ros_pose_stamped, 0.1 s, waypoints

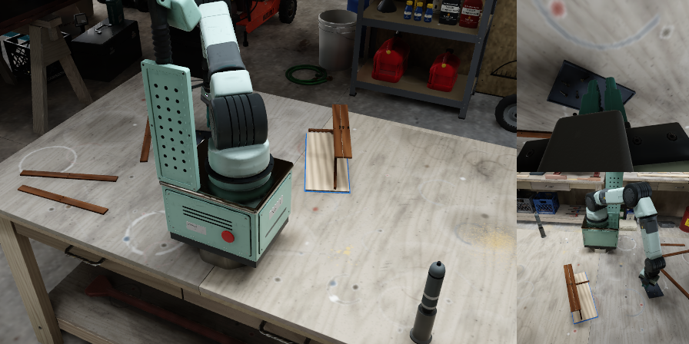R 412 299 69, -13 2 -99, -55 -83 5, 10. Camera -927 -554 1003, 72 37 -58, 45 -89 -1
pose: {position: {x: 0.4121, y: 0.2991, z: 0.0687}, orientation: {x: 0.955, y: -0.287, z: -0.068, w: 0.008}}
gripper: {position: 0.0101}

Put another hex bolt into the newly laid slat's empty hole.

pose: {position: {x: 0.4146, y: 0.3400, z: 0.0538}, orientation: {x: 0.923, y: -0.385, z: -0.026, w: -0.003}}
